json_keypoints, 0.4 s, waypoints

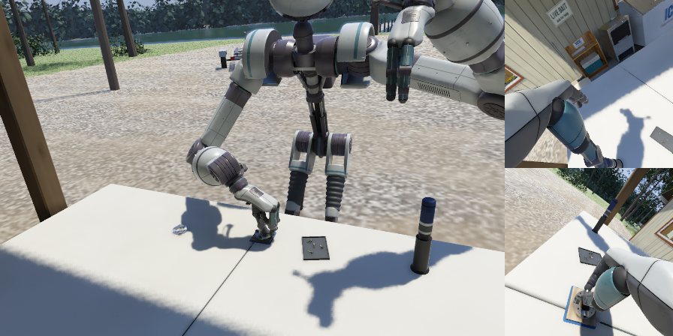R 569 17 30, 0 9 -100, 11 99 9, 0, tips 21 43 154, 24 69 155, 9 56 78. L 591 377 508, 0 0 -100, -100 0 0, 119, tips 21 14 152, 30 -130 154, 6 -130 154. Base. Camera 1448 436 675, -81 -43 -39, -43 90 -8
{"right": {"points": [569.1, 6.6, 149.8, 568.4, 7.2, 29.4, 570.6, 27.0, 31.2], "thumb": [21.4, 43.5, 153.8], "index": [24.5, 69.3, 155.5], "middle": [9.0, 55.9, 78.4]}, "left": {"points": [591.1, 377.2, 627.6, 521.2, 377.5, 507.8, 660.2, 377.5, 507.4], "thumb": [21.4, 13.5, 151.9], "index": [29.9, -129.6, 153.6], "middle": [5.8, -130.1, 154.5]}, "base": [0.0, 0.0, 0.000]}

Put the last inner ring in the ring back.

{"right": {"points": [569.1, 6.5, 149.6, 568.1, 5.3, 29.0, 570.7, 28.9, 31.1], "thumb": [21.8, 40.9, 153.8], "index": [24.0, 72.8, 155.0], "middle": [9.0, 55.4, 81.4]}, "left": {"points": [591.1, 377.2, 627.6, 521.2, 377.5, 507.8, 660.2, 377.5, 507.3]}, "base": [0.1, 0.1, 0.000]}
